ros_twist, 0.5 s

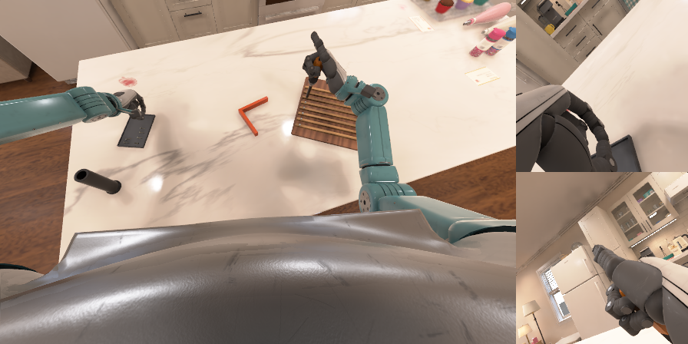R 559 -134 221, -3 100 -8, 91 6 42, 0, tips 67 94 79, 22 37 62, 5 34 56. L 607 392 34, 12 1 -99, -99 -9 -12, 0, tips 18 -40 106, 20 -52 108, 6 -44 64. Base. Head -4 68. Camera 136 -4 549, 37 -3 -93, -7 -100 0

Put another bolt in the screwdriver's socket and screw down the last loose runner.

right_twist: {linear: {x: 0.000, y: 0.000, z: 0.000}, angular: {x: 0.00, y: 0.00, z: 0.00}}
right_gripper: {position: 0.000}
right_thumb: {thumb_x: 0.000, thumb_y: 0.000, thumb_z: 0.000}
right_index: {index_x: 0.000, index_y: 0.000, index_z: 0.000}
right_middle: {middle_x: 0.000, middle_y: 0.000, middle_z: 0.000}
left_twist: {linear: {x: -0.012, y: -0.018, z: 0.000}, angular: {x: 0.00, y: 0.00, z: 0.05}}
left_gripper: {position: 0.000}
left_thumb: {thumb_x: 0.000, thumb_y: 0.000, thumb_z: 0.000}
left_index: {index_x: 0.000, index_y: 0.000, index_z: 0.000}
left_middle: {middle_x: 0.000, middle_y: -0.002, middle_z: -0.003}
cmd_vel: {linear: {x: 0.000, y: 0.000}, angular: {z: 0.000}}
head: {pan: 0.00, tilt: 0.00}
